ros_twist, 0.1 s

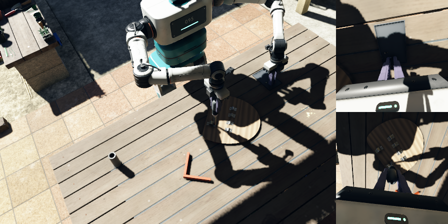R 487 -87 179, -1 1 -100, 100 -1 -1, 31. L 448 342 25, 7 0 -100, 1 100 0, 12. Base. Camera 1113 -584 1287, -54 21 -81, 51 85 -12

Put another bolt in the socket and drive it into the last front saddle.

right_twist: {linear: {x: 0.000, y: 0.000, z: 0.000}, angular: {x: 0.00, y: 0.00, z: 0.00}}
right_gripper: {position: 0.022}
left_twist: {linear: {x: 0.014, y: 0.020, z: -0.025}, angular: {x: 0.00, y: 0.00, z: 0.00}}
left_gripper: {position: 0.008}
cmd_vel: {linear: {x: 0.000, y: 0.000}, angular: {z: 0.00}}
